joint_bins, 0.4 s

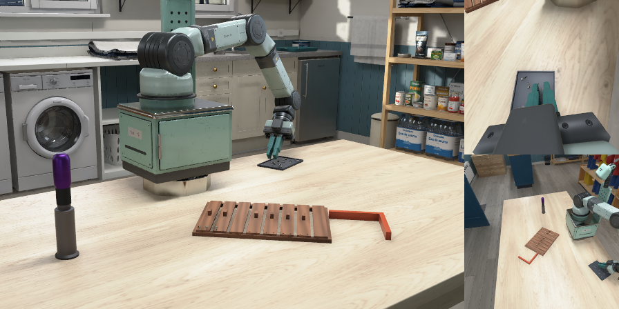R joints -105 75 -7 71 -7 78 165, -36 397 794, 36 -62 -70, -87 -50 0, 10. Camera 1345 -839 1243, -77 59 -24, 61 79 1

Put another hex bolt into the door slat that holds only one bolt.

128 132 128 127 128 123 129 27
